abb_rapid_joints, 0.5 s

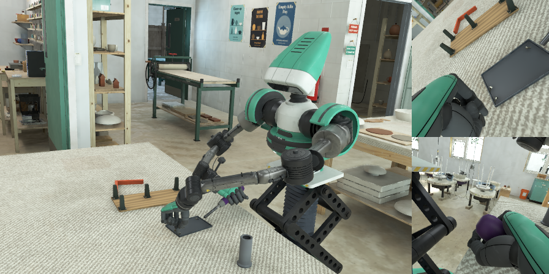R joints 34 41 -54 106 110 -72 -52, 275 -13 39, -53 28 -80, -7 93 37, 0, tips 35 63 103, 20 35 71, 5 36 68, -9 33 63, -22 32 60. L joints 84 24 -91 53 118 -57 -66, 612 78 38, 0 0 -100, -14 99 0, 0, tips 21 -44 81, 17 -48 124, 6 -43 74, -10 -40 66, -22 -39 60. Torso joints 227. Base. Camera 1134 1151 686, -48 -84 -25, -87 48 5
T_ROB_R: MoveAbsJ [34.3,41.4,-53.8,105.7,109.5,-72.2,-51.9], vmax, fine, tool0;
T_ROB_R: g_MoveTo 0.0;
T_ROB_R: Set_thumb [35.4,62.7,103.3];
T_ROB_R: Set_index [19.6,35.3,71.4];
T_ROB_R: Set_middle [5.3,36.3,68.2];
T_ROB_R: Set_ring [-9.1,32.7,62.8];
T_ROB_R: Set_little [-22.2,31.8,59.8];
T_ROB_L: MoveAbsJ [83.7,24.4,-90.7,53.0,118.0,-56.9,-66.3], vmax, fine, tool0;
T_ROB_L: g_MoveTo 0.0;
T_ROB_L: Set_thumb [20.6,-43.9,80.5];
T_ROB_L: Set_index [17.4,-47.9,124.2];
T_ROB_L: Set_middle [5.7,-43.5,73.9];
T_ROB_L: Set_ring [-9.6,-39.9,66.0];
T_ROB_L: Set_little [-22.2,-39.2,59.8];
Set_torso [226.9];
Set_base [0.0,0.0,0.0];

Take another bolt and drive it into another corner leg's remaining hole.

T_ROB_R: MoveAbsJ [34.3,41.5,-53.9,105.8,109.1,-72.0,-52.2], vmax, fine, tool0;
T_ROB_R: Set_thumb [34.2,64.9,102.2];
T_ROB_R: Set_index [21.5,45.3,55.3];
T_ROB_R: Set_middle [7.1,45.2,57.1];
T_ROB_R: Set_ring [-10.3,44.5,54.6];
T_ROB_R: Set_little [-22.8,41.6,49.5];
T_ROB_L: MoveAbsJ [83.7,24.5,-90.7,53.1,118.0,-56.9,-66.3], vmax, fine, tool0;
T_ROB_L: Set_thumb [20.6,-44.0,80.6];
T_ROB_L: Set_index [17.3,-48.4,124.7];
T_ROB_L: Set_middle [5.7,-43.5,74.0];
T_ROB_L: Set_ring [-9.6,-39.9,66.1];
